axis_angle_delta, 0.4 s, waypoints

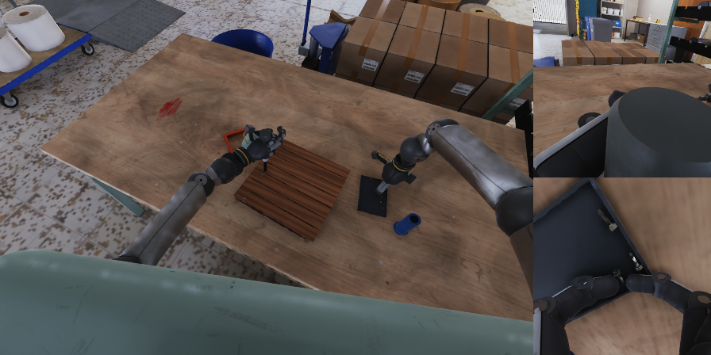R 599 -357 3, 4 -2 -100, 81 -58 5, 6, tips 0 -12 128, 23 102 130, 0 11 130, -23 103 129. L 653 35 192, 76 -64 2, -65 -76 4, 0, tips 0 -3 137, 23 31 54, 0 16 78, -23 34 49. Base. Camera 121 8 768, 51 7 -86, 14 -99 0

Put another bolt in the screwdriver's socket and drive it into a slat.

right position: 0.0 0.0 -0.2; gripper: 0.0; thumb: 0.0 0.4 0.0; index: 0.0 0.0 0.0; middle: 0.0 -0.5 0.0; ring: 0.0 0.0 0.0
left position: 0.0 0.0 -0.6; rotation: -0.41 -0.90 -0.17 0.6; thumb: 0.0 -1.4 -0.7; index: -0.1 -4.1 -3.3; middle: 0.1 -2.8 -5.9; ring: 0.1 -4.6 -3.0
base: 0.0 0.0 0.0
